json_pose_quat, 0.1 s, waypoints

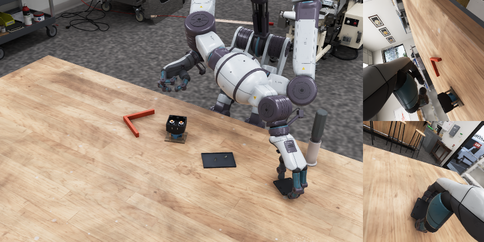R 717 460 782, 0 0 -100, 64 76 0, 65, tips 22 16 153, 30 101 155, 6 102 154. L 560 -85 878, 83 48 -28, -48 88 6, 1, tips 24 -42 134, 27 -74 135, 8 -54 93. Base. Camera 1772 676 1699, -71 -42 -56, -52 85 3
{"right": {"position": [0.717, 0.460, 0.782], "rotation": [0.001, -0.343, -0.939, -0.001], "gripper": 0.065, "thumb": [0.022, 0.016, 0.153], "index": [0.030, 0.101, 0.155], "middle": [0.006, 0.102, 0.154]}, "left": {"position": [0.560, -0.085, 0.878], "rotation": [0.575, -0.181, 0.779, 0.172], "gripper": 0.001, "thumb": [0.024, -0.042, 0.134], "index": [0.027, -0.074, 0.135], "middle": [0.008, -0.054, 0.093]}, "base": [0.000, 0.000, 0.000]}

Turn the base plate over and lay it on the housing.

{"right": {"position": [0.718, 0.461, 0.804], "rotation": [0.001, -0.337, -0.941, -0.001], "gripper": 0.052, "thumb": [0.022, 0.021, 0.153], "index": [0.030, 0.097, 0.155], "middle": [0.006, 0.100, 0.154]}, "left": {"position": [0.560, -0.086, 0.878]}}
